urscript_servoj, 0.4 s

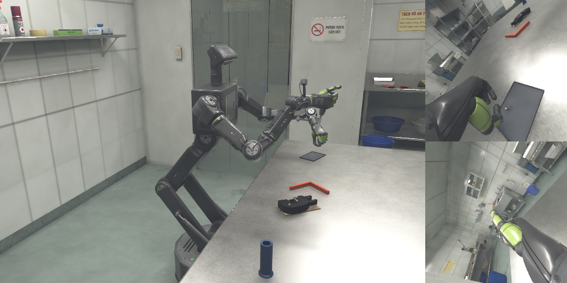R joints 53 13 -28 100 41 -45 108, 599 27 456, 20 96 18, 97 -17 -18, 0, tips 65 95 80, 22 52 78, 5 50 78, -12 48 77, -29 50 75. L joints 36 47 -22 68 89 -74 -63, 536 360 62, 7 -10 -99, -54 83 -12, 4, tips 18 -33 106, 18 -61 108, 7 -44 74, -10 -41 66, -21 -39 60. Torso joints 396. Base. Camera 687 -1775 749, -35 89 -30, 93 36 -2
servoj([0.9222, 0.2264, -0.4841, 1.7479, 0.7206, -0.7891, 1.8866]) # right
rq_move(255) # right
set_thumb([0.065, 0.095, 0.080]) # right
set_index([0.022, 0.052, 0.078]) # right
set_middle([0.005, 0.050, 0.078]) # right
set_ring([-0.012, 0.048, 0.077]) # right
set_little([-0.029, 0.050, 0.075]) # right
servoj([0.6323, 0.8246, -0.3791, 1.1931, 1.5549, -1.2894, -1.1020]) # left
rq_move(245) # left
set_thumb([0.018, -0.033, 0.106]) # left
set_index([0.018, -0.061, 0.108]) # left
set_middle([0.007, -0.044, 0.074]) # left
set_ring([-0.010, -0.041, 0.066]) # left
set_little([-0.021, -0.039, 0.060]) # left
set_torso([0.396])
set_base([0.000, 0.000, 0.0000])

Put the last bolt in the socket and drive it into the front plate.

servoj([0.9253, 0.2271, -0.4849, 1.7481, 0.7211, -0.7943, 1.8874]) # right
set_thumb([0.064, 0.096, 0.080]) # right
set_index([0.022, 0.052, 0.077]) # right
set_middle([0.005, 0.051, 0.077]) # right
set_ring([-0.012, 0.049, 0.076]) # right
set_little([-0.029, 0.049, 0.075]) # right
servoj([0.6078, 0.7710, -0.3868, 1.1057, 1.5382, -1.2370, -1.1803]) # left
rq_move(246) # left
set_thumb([0.017, -0.034, 0.106]) # left
set_index([0.019, -0.060, 0.108]) # left
set_ring([-0.010, -0.041, 0.067]) # left
set_base([0.000, 0.000, 0.0002])
